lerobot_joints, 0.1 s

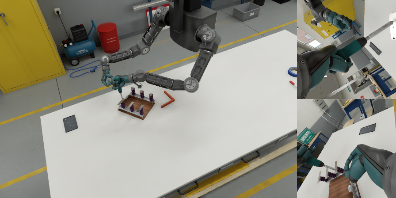R joints 27 14 0 68 70 -76 18, 619 -178 186, -23 90 -38, 94 11 -32, 0, tips 18 39 106, 19 50 107, 7 44 70, -10 41 62. L joints 45 19 -64 89 -18 -32 -23, 683 -34 292, 98 14 -12, -13 99 7, 0, tips 36 -62 103, 19 -35 71, 5 -34 70, -9 -31 66. Torso joints 425. Base. Camera 1074 1100 1340, -36 -60 -71, -81 58 -8
{"right_j1.pos": 27.3, "right_j2.pos": 14.4, "right_j3.pos": 0.3, "right_j4.pos": 68.5, "right_j5.pos": 69.6, "right_j6.pos": -75.8, "right_j7.pos": 17.8, "right_grip.pos": 0, "right_thumb_x.pos": 18.0, "right_thumb_y.pos": 39.2, "right_thumb_z.pos": 105.9, "right_index_x.pos": 19.3, "right_index_y.pos": 50.4, "right_index_z.pos": 107.3, "right_middle_x.pos": 6.6, "right_middle_y.pos": 43.6, "right_middle_z.pos": 69.9, "right_ring_x.pos": -9.8, "right_ring_y.pos": 41.3, "right_ring_z.pos": 61.9, "left_j1.pos": 45.5, "left_j2.pos": 19.1, "left_j3.pos": -64.3, "left_j4.pos": 89.1, "left_j5.pos": -17.7, "left_j6.pos": -31.9, "left_j7.pos": -22.6, "left_grip.pos": 0, "left_thumb_x.pos": 35.7, "left_thumb_y.pos": -62.1, "left_thumb_z.pos": 103.2, "left_index_x.pos": 19.4, "left_index_y.pos": -35.0, "left_index_z.pos": 71.2, "left_middle_x.pos": 5.2, "left_middle_y.pos": -34.0, "left_middle_z.pos": 70.4, "left_ring_x.pos": -8.9, "left_ring_y.pos": -30.6, "left_ring_z.pos": 65.6, "t1.pos": 424.6, "forward.pos": 0.0, "left.pos": 0.0, "turn_left.pos": 0.0}

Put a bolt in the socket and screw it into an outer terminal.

{"right_j1.pos": 27.3, "right_j2.pos": 14.4, "right_j3.pos": 0.2, "right_j4.pos": 68.5, "right_j5.pos": 69.6, "right_j6.pos": -75.8, "right_j7.pos": 17.9, "right_grip.pos": 0, "right_thumb_x.pos": 17.7, "right_thumb_y.pos": 39.3, "right_thumb_z.pos": 105.4, "right_index_x.pos": 19.4, "right_index_y.pos": 50.1, "right_index_z.pos": 107.1, "right_middle_x.pos": 6.6, "right_middle_y.pos": 43.8, "right_middle_z.pos": 70.2, "right_ring_x.pos": -9.8, "right_ring_y.pos": 41.3, "right_ring_z.pos": 61.2, "left_j1.pos": 45.0, "left_j2.pos": 18.9, "left_j3.pos": -64.2, "left_j4.pos": 88.7, "left_j5.pos": -18.5, "left_j6.pos": -31.6, "left_j7.pos": -22.3, "left_grip.pos": 0, "left_thumb_x.pos": 34.6, "left_thumb_y.pos": -64.5, "left_thumb_z.pos": 102.1, "left_index_x.pos": 21.4, "left_index_y.pos": -44.1, "left_index_z.pos": 57.3, "left_middle_x.pos": 6.2, "left_middle_y.pos": -45.0, "left_middle_z.pos": 57.4, "left_ring_x.pos": -9.9, "left_ring_y.pos": -40.4, "left_ring_z.pos": 53.4, "t1.pos": 424.5, "forward.pos": 0.0, "left.pos": 0.1, "turn_left.pos": 0.0}
